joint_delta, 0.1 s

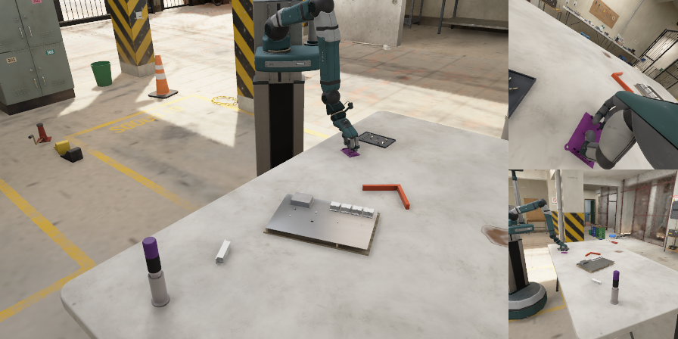R joints -34 62 111 -31 13, 478 309 12, -6 13 -99, 92 40 0, 6, tips 18 32 106, 18 63 107, 6 43 74. Torso joints 716. Base. Camera 2116 43 815, -88 -8 -48, -7 100 -4

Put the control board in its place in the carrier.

R500518487494500501t500499499i500500501m500500499 B500500500
